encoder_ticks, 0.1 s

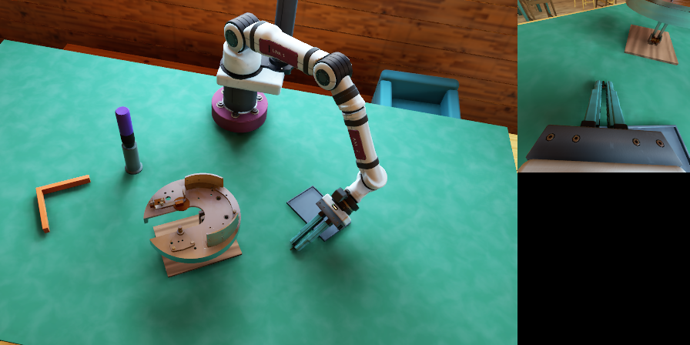R joints -54 73 73 -90 83 -60, 429 235 13, 61 -62 -50, -71 -70 0, 8. Camera 1067 175 1042, -63 -6 -77, -18 98 7
1436,2876,2880,1030,2997,1364,8

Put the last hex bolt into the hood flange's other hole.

1438,2874,2884,1030,2994,1366,0
